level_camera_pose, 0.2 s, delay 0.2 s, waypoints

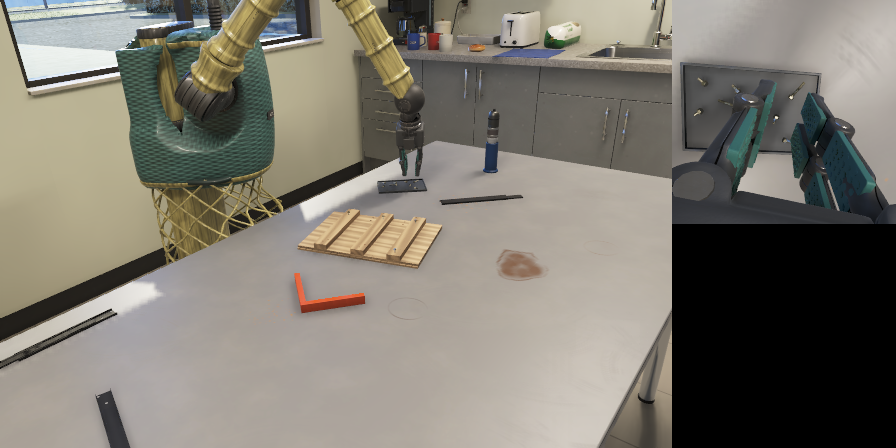R 200 550 1574, 5 96 26, 98 1 -22, 26. Base. Camera 1374, -3 42 91, 100 6 0
R550638644505596526598501478026 B500500500

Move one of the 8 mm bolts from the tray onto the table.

R550641647508596527595500469026
